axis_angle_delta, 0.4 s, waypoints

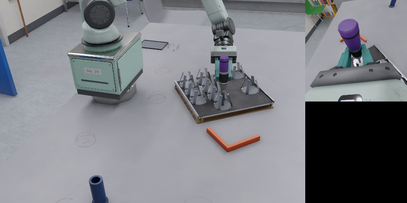R 478 -19 152, 19 -85 -49, -98 -22 0, 33. Camera 714 -1230 812, -34 78 -52, 93 36 -7

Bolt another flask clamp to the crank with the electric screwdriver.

position: 0.0 -0.2 1.8; rotation: 0.94 -0.34 0.03 0.2; gripper: 0.0
